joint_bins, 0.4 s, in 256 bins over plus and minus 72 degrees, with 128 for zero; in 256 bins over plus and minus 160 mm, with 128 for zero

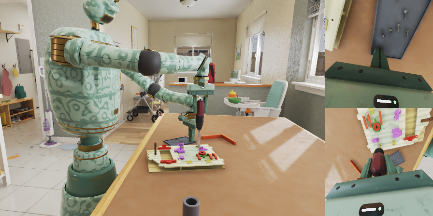R joints 88 7 -84 62 116 -111 -14, 564 -34 204, 1 -1 -100, -96 -27 0, 34. L joints 52 9 -53 63 74 -108 110, 529 100 15, 0 0 -100, -59 81 0, 2. Torso joints 339. Base. Camera 536 -992 410, -15 97 -20, 99 15 0

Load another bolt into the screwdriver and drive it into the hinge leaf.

128 128 128 128 128 128 128 57 128 128 128 128 128 128 128 0 128 128 128 128
